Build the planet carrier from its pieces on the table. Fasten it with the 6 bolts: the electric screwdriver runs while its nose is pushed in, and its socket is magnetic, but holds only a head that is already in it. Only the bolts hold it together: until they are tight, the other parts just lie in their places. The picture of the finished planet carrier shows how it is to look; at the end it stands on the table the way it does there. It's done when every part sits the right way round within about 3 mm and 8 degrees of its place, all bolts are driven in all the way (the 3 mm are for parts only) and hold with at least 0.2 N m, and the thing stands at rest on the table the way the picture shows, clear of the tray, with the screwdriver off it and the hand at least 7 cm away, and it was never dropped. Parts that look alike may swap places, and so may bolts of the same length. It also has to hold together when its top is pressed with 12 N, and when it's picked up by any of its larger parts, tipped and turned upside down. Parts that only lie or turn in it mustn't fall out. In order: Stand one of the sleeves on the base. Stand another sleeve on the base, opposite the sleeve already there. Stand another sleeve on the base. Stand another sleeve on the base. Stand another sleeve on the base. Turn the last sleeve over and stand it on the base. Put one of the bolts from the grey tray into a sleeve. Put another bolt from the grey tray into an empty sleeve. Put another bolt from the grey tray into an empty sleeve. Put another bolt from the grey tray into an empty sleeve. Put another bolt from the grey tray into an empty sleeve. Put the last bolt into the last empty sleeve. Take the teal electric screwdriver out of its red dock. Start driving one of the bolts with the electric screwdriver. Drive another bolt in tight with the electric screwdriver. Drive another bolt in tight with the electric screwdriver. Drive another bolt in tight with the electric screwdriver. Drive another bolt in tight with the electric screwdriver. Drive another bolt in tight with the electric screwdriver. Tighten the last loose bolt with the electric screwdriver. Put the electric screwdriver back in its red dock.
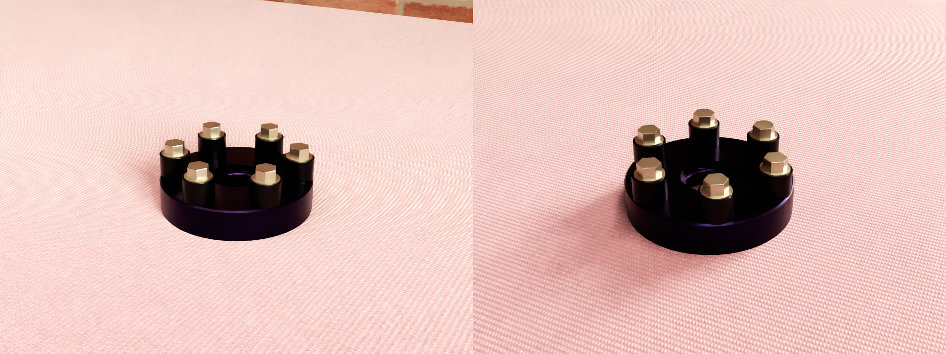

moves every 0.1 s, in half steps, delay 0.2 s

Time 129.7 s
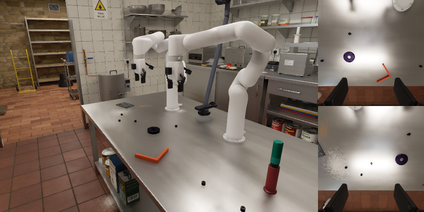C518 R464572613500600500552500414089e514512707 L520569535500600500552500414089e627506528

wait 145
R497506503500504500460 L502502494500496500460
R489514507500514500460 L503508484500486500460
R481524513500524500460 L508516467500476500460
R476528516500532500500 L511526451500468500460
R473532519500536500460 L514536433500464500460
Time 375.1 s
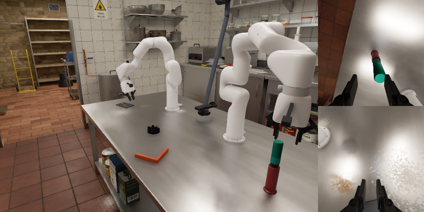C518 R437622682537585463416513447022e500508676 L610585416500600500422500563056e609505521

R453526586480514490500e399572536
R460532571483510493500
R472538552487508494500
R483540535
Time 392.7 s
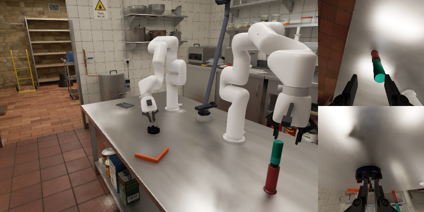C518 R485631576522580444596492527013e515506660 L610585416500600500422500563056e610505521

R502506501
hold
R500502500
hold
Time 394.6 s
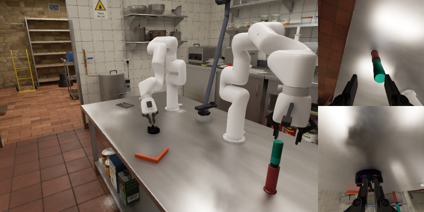C518 R485633576522580444596492527013e514507658 L610585416500600500422500563056e610505521

R498508499
R500508500
R498504499
hold
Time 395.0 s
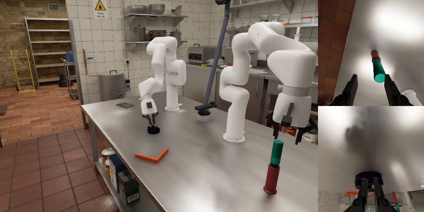C518 R485635576522580444596492527013e513507657 L610585416500600500422500563056e610505521

hold
hold
hold
hold
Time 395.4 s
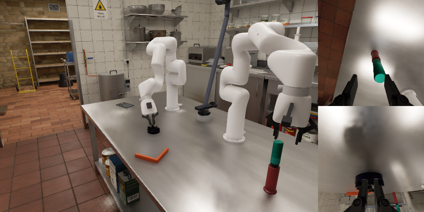C518 R485635576522580444596492527013e512507657 L610585416500600500422500563056e610505521

R500500500500500500514
R500500500500500500509
hold
hold
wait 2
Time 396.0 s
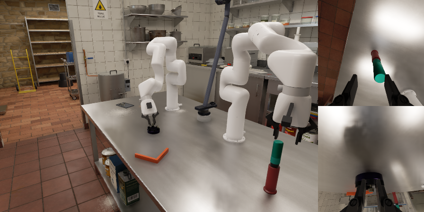C518 R485635576522580444596492527022e512507657 L610585416500600500422500563056e610505521

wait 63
R500496500
R500484500
R499470502
R499458504
R493458515504502499500
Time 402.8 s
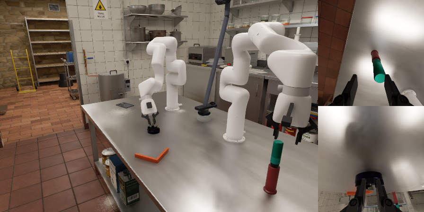C518 R485634576522580444596492527022e513507658 L610585416500600500422500563056e610505521

R481466536509502498500
R465476560516502496500
R455482578523504494500
R450486589527506494500
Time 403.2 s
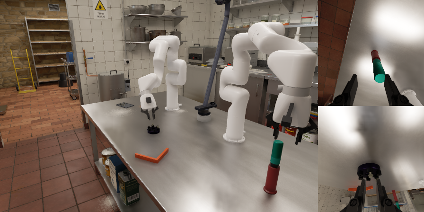C518 R483626580521582446596491525022e519505666 L610585416500600500422500563056e609505521

R447492599531508493500
R441494603535510494500
R443496600535508494500
R443500600537508495500
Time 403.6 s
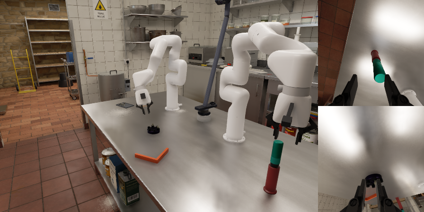C518 R473623598522589461597484519022e523504673 L611585416500600500422500563056e609505521

R445500600537508495500
R445498600537510496500
R443496600537510496500
R443496600538510499500
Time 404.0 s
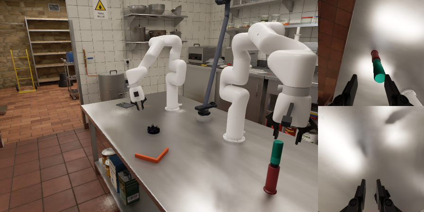C518 R461623618523596483597478507022e521504674 L610585416500600500422500563056e610505521

R441498605538510499500
R444500602538508499500
R440502603538510499500
R441502597537508501500
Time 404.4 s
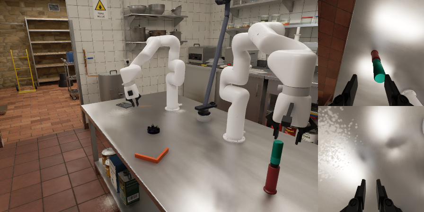C518 R449622639524597506597477494022e517504673 L610585416500600500422500563056e610505521

R441502599537508503500
R442502602537508503500
R442504602537508503500
R442508602536508505500
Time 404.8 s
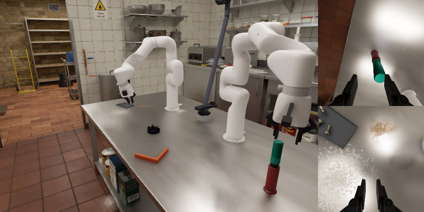C518 R436622663524592531596482480022e505507669 L610585416500600500422500563056e610505521

R445514598536508505500
R448518597536508507500
R451526587532506505500
R456532570525504506500
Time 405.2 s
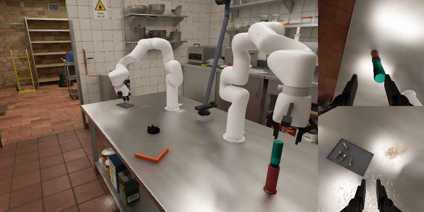C518 R425623681524584549595490471022e496510667 L610585416500600500422500563056e610505521

R467542553518502503500
R480542532510500503500
R492536514
R497526503502498501500
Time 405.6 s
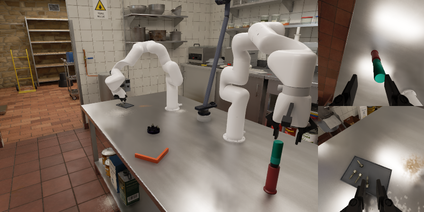C518 R416630697524574563594499466022e483518663 L610585416500600500422500563056e610505521

hold
hold
R500500500
hold
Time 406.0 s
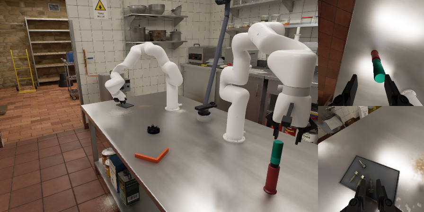C518 R415635698523573565594500467022e481520662 L610585416500600500422500563056e609505521

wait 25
R500502500
R500508500
R500514500
R500516500
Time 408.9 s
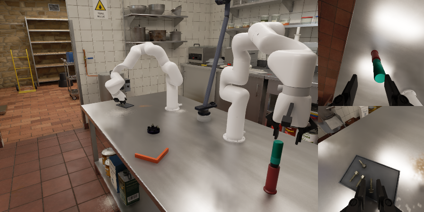C518 R415635698523573565594500467022e481520662 L610585416500600500422500563056e610505521

R500512500
R500510500
R500510500
R500510500
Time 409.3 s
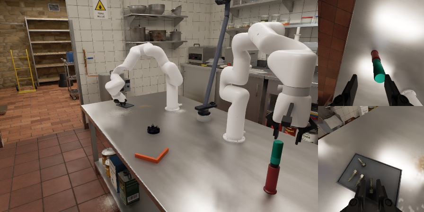C518 R415638698523573565594500467022e480521662 L610585416500600500422500563056e610505521

R500506500
hold
R502500501500500500478
hold
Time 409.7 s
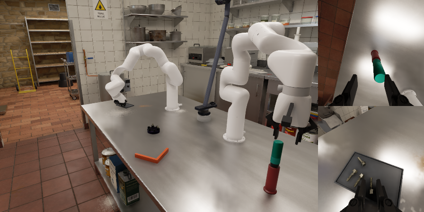C518 R415640698523573565594500467022e479522662 L610585416500600500422500563056e610505521

hold
hold
hold
hold
hold
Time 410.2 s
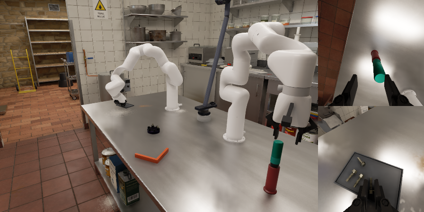C518 R415640699523573565594500467014e479522662 L610585416500600500422500563056e610505521

hold
hold
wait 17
R500494500
R500480500
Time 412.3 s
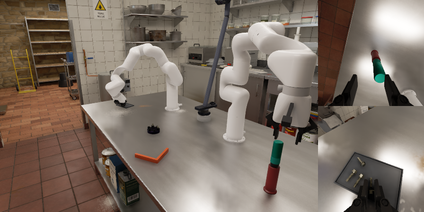C518 R415640699523573565594500467013e479522662 L610585416500600500422500563056e610505521

R501462496499498498500
R503444489494496494500
R514438469489492488500
R525442445482488484500
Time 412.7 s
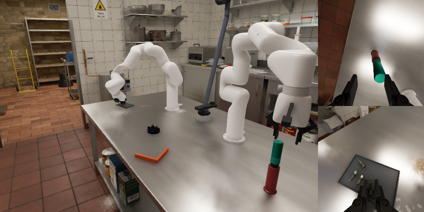C518 R416634698523573564595498468013e481520662 L610585416500600500422500563056e610505521

R537458426477484478500
R538466417473484477500
R539474412474482475500
R537484411473482477500
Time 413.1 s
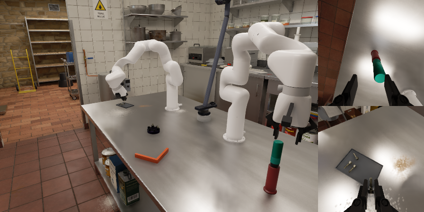C518 R422622684527579555596481481013e492512665 L610585416500600500422500563056e610505521

R540490410473482479500
R539492412472482481500
R540494410472480481500
R539498414472482481500
